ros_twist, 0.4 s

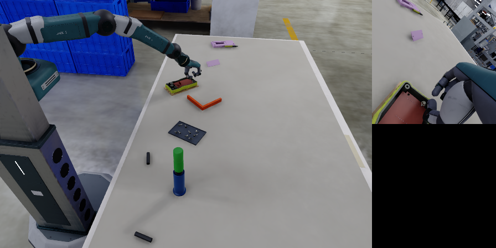R 537 -605 808, 4 -5 -100, 60 -80 6, 2, tips 18 35 106, 18 60 108, 7 43 74. Base. Camera -692 -728 1551, 74 10 -66, 13 -99 0

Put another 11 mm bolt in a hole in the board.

twist: {linear: {x: -0.001, y: -0.001, z: 0.021}, angular: {x: 0.10, y: 0.08, z: 0.00}}
gripper: {position: 0.003}
thumb: {thumb_x: 0.000, thumb_y: -0.002, thumb_z: 0.000}
index: {index_x: 0.000, index_y: 0.000, index_z: 0.000}
middle: {middle_x: 0.000, middle_y: 0.000, middle_z: 0.000}
cmd_vel: {linear: {x: 0.000, y: 0.000}, angular: {z: 0.000}}
